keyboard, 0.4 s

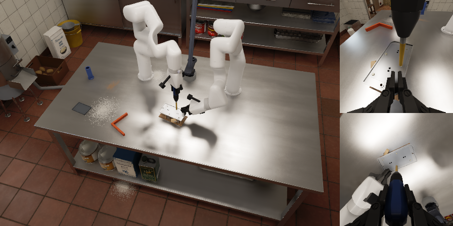R -15 1150 1182, 0 100 -1, -59 1 81, 32. L 40 1316 1161, -87 47 16, 18 0 98, 6. Camera 2156, -3 76 65, 100 4 0

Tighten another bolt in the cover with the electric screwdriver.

R> x31 L> z2
